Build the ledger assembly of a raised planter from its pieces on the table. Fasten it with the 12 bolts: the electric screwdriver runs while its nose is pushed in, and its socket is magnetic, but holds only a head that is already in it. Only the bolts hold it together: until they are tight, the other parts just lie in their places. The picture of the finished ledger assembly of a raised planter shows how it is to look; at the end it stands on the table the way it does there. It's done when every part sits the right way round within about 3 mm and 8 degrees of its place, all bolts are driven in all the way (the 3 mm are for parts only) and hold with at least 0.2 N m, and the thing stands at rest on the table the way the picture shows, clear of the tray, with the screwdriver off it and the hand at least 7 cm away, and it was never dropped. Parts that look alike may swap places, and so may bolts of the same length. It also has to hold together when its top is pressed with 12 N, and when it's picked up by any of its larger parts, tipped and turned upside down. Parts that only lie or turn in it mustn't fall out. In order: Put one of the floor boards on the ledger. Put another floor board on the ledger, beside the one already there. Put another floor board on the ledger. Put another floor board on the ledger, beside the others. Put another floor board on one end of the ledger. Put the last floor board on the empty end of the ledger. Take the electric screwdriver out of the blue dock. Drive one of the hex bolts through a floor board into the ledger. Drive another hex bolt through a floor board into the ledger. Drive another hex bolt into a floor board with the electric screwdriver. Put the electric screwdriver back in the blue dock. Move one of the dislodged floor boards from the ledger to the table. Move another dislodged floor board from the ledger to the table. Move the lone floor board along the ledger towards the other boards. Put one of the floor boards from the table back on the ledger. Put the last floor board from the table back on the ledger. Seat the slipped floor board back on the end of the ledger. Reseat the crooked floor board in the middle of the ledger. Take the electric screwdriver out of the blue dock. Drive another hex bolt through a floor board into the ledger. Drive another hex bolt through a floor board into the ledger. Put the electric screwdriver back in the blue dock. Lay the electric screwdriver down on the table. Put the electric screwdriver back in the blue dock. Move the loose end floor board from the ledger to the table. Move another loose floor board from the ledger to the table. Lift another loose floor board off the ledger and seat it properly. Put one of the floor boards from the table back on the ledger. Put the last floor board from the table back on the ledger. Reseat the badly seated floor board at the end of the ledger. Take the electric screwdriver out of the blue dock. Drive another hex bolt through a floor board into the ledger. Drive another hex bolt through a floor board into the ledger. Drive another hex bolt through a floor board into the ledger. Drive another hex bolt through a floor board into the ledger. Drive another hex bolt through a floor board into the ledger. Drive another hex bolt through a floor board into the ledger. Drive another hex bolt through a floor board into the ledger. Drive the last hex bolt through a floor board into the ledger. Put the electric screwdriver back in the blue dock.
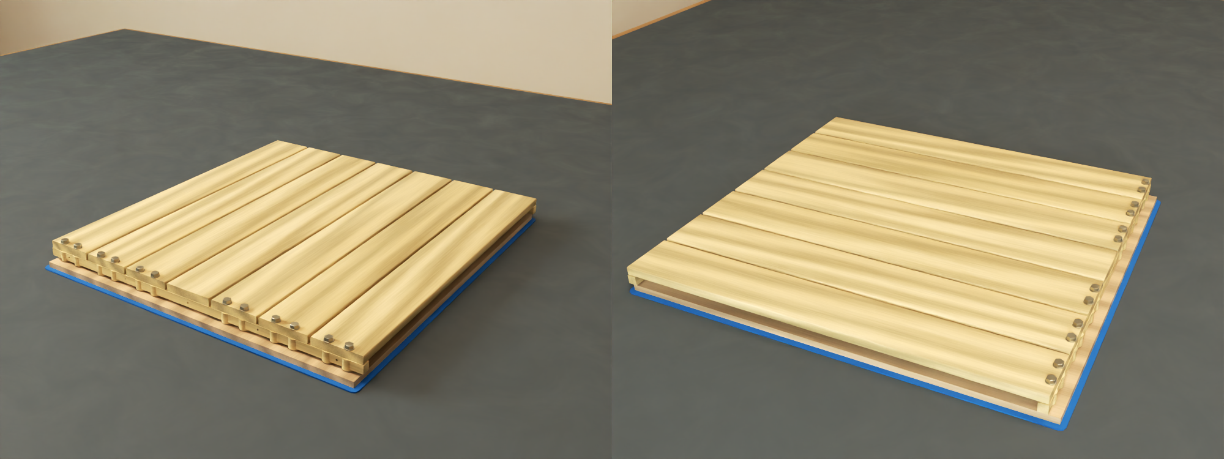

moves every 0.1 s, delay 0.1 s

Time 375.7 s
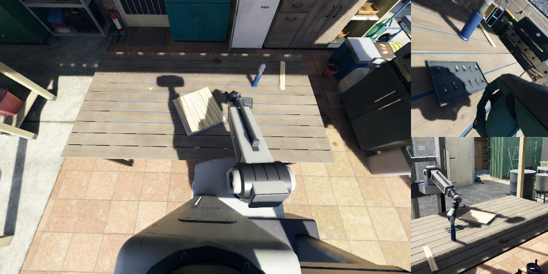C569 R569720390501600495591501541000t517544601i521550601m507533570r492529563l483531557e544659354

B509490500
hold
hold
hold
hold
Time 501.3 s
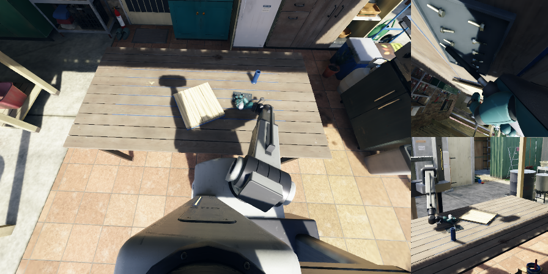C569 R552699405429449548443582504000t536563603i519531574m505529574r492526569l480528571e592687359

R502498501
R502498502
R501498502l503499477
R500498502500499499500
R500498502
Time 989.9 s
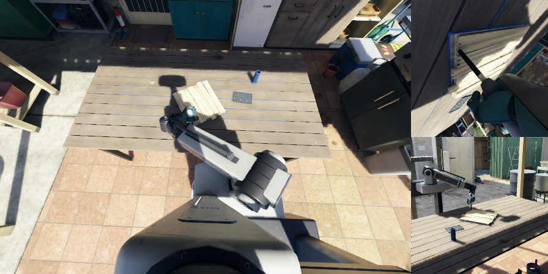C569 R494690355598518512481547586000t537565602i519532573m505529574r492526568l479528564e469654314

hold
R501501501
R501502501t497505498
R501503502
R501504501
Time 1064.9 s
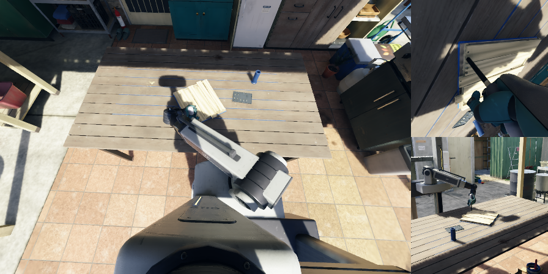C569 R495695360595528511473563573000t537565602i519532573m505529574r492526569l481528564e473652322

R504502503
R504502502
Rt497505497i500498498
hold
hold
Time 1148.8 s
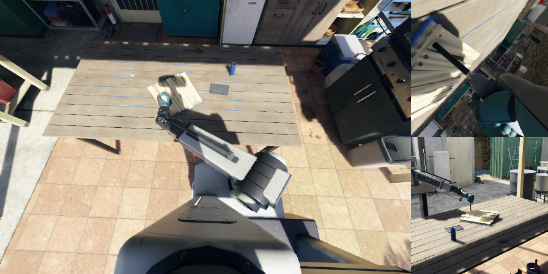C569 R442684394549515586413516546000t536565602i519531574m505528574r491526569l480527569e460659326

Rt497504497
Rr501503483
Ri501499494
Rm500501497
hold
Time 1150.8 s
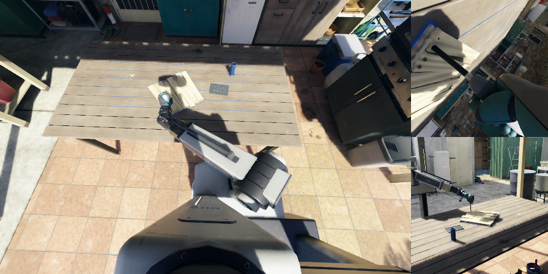C568 R444682400549514586413516546000t536565602i519531574m506529574r492526570l480527569e462657331

Rm500500495
hold
Rr501503482
Ri501499491
hold
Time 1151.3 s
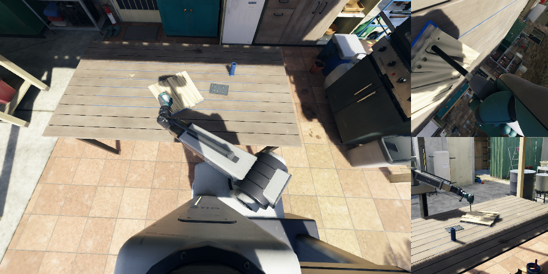C568 R444682400549514586413516546000t536566601i519531574m506529574r492526570l480527569e462657331

Rt498503499
hold
hold
hold
hold
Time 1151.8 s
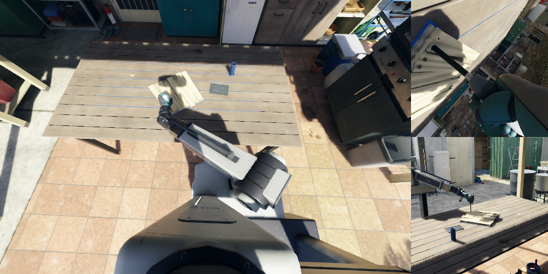C568 R444682400549514586413516546000t536565602i519531574m506529574r492526570l480527569e462657331

Rm500501494
hold
Ri501499490
Rl503500483
hold
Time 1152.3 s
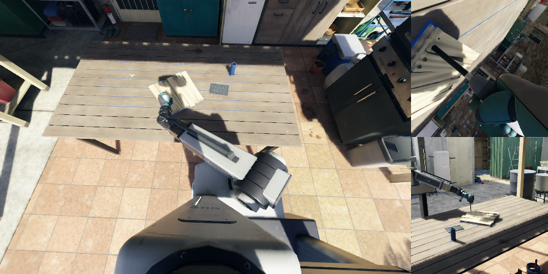C568 R444682400549514586413516546000t536565602i519531574m506529574r492526570l480527569e462657331

hold
Rt499503498m500500494
hold
hold
hold
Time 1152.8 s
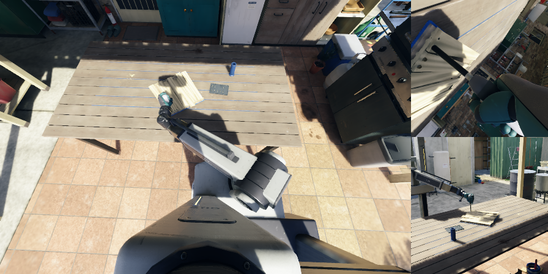C568 R444682400549514586413516546000t536565601i519531574m505529574r492526570l480527569e462657331

hold
hold
hold
R502504503i500500489r500503482
R503505503
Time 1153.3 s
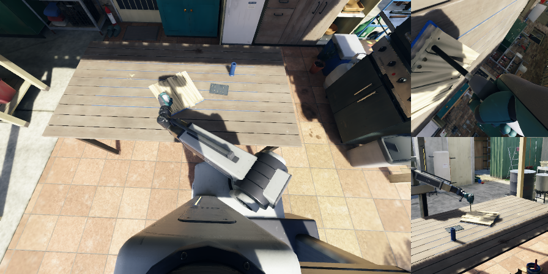C568 R444682400549514586413516546000t536565601i519532574m505529574r492526570l480527569e462657331

R503506502
hold
R502506503
Ri501499489
Rt498503499l503501484
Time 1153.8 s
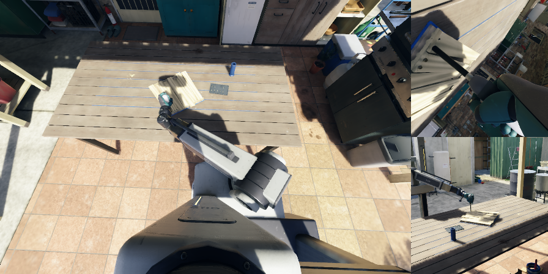C568 R444682400549515586413516546000t536565601i519532574m505529574r492526570l480527569e462657331

hold
hold
hold
Ri502499489
Rm500499494l503500484
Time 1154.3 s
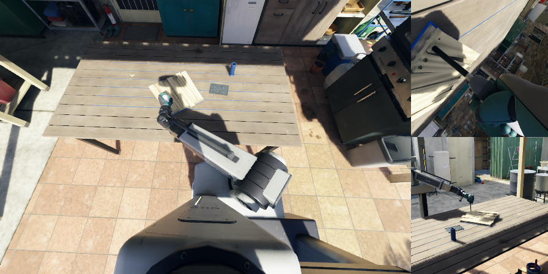C569 R444684396549515586413516547000t536565602i519532574m505529574r491526570l480527569e461658327

Rr501503482
R503506503t498504498
hold
R503507503
R503507504i501499488m501500494
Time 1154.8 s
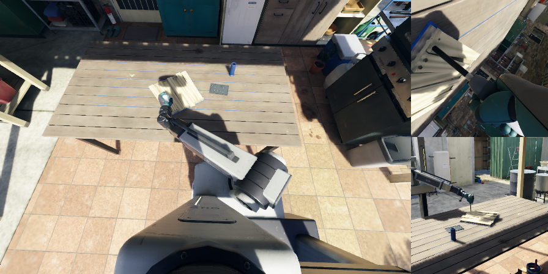C568 R444682400549515586413516546000t536565602i519532574m505529574r492526570l480527569e462657331

hold
hold
hold
Ri502499488
hold
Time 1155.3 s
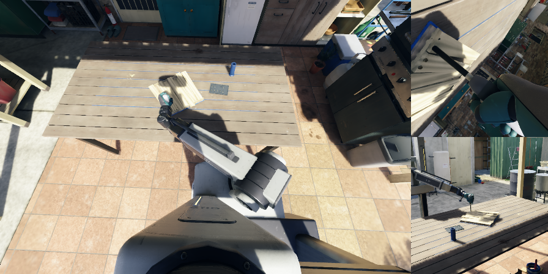C568 R445682396549515586413516547000t536565602i519532574m506529574r492526570l480527569e462657327

hold
Rm500500493
R503507505
R504508507497500504500
R505508508496500505500t499503497
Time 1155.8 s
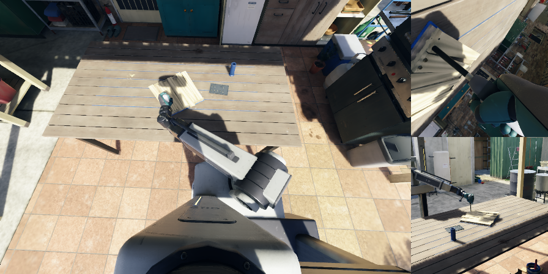C568 R445682396549516586413516547000t536565602i519532574m505529574r492526570l480527569e462656327

R506508509496500505500
Ri502499487
Rm501501493
R505508507t498503499i501499487
hold
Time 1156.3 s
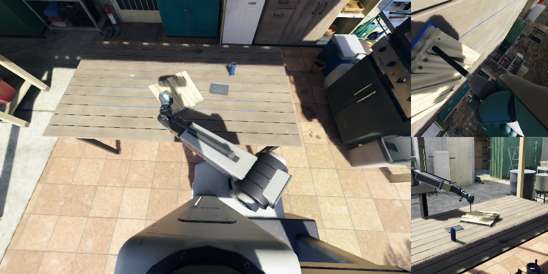C569 R444685397548517586413516546000t536566601i519531574m506529574r492526570l480527569e462659329

hold
R506508509496501505500
R507508510t498503499
R507508511495500505500
R508509512495500506500
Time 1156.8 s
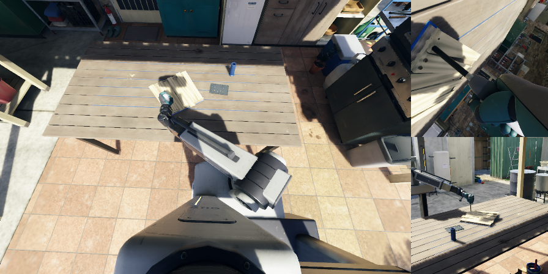C569 R444685398548519586412517545000t536565602i519531574m506529574r492526570l480527569e462658329

R508509512495501506500l503500484
hold
hold
Rm500501493
hold
R508509512
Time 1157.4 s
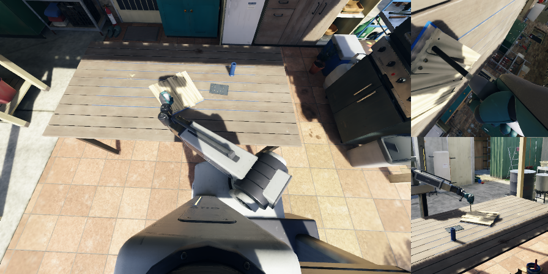C569 R444686398548520585412516545000t536565602i519531574m506529574r492526570l480527569e462658330

R509509514495501506500
R509509515494501506500
R510509516494501506500
R510509515494501506500
Rm500500494r500503482
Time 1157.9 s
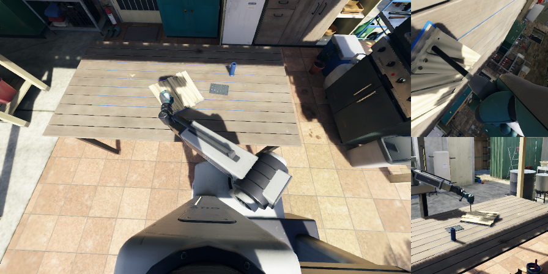C568 R444686399547521585412516545000t536565602i519531574m505529574r492526570l480527569e463658331

hold
hold
hold
Ri501500487
Rl504501484
Rt498503498
hold
hold
Rl503500484
hold
hold
hold
hold
Rm500501494
hold
Rl503500485
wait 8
Rl503501485
Rt499503499
hold
hold
hold
hold
hold
hold
Rt498504498
Rm501500495
Rt498504497
hold
hold
hold
hold
hold
Rm500500494
Rt498503499
hold
hold
hold
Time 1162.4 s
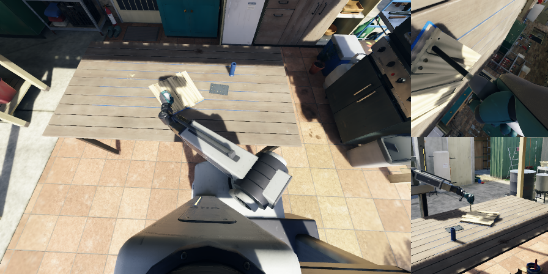C569 R445686399547521585412516545000t536565602i519531573m506529574r492526570l479527569e463657331

hold
hold
Rm500500495
hold
Rr501503483
R510509514
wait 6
Rr500503483
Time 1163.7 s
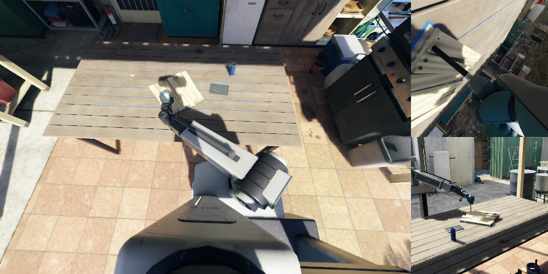C568 R444686399548521585412517545000t536565602i519531573m506529574r492526570l479527569e463657332

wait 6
Ri502500487
hold
hold
hold
hold
hold
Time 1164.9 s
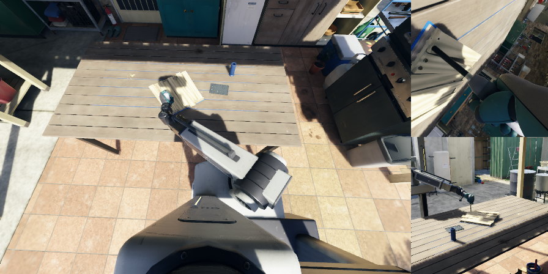C568 R445686399547521585412517545000t536565602i519531574m506529574r492526570l479527569e463658331

Ri501500487m499501494
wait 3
Rm500500494r500503483
Rl503500484
Rm501500494
hold
